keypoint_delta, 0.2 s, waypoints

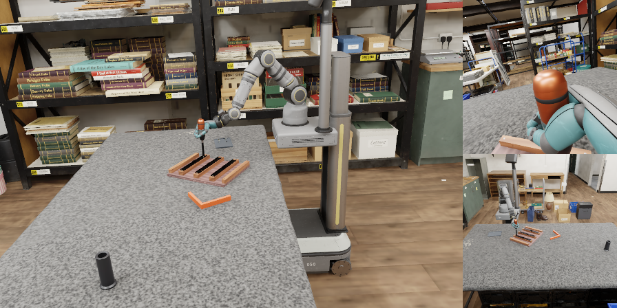R -203 593 1792, -50 52 -69, -84 -9 53, 0, tips 12 28 101, 17 35 103, 4 36 101. Base. Camera 743, -2 36 93, 100 6 0

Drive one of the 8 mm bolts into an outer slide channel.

R498500502505499497498499502t502510497i498486492m500500500 B500500500
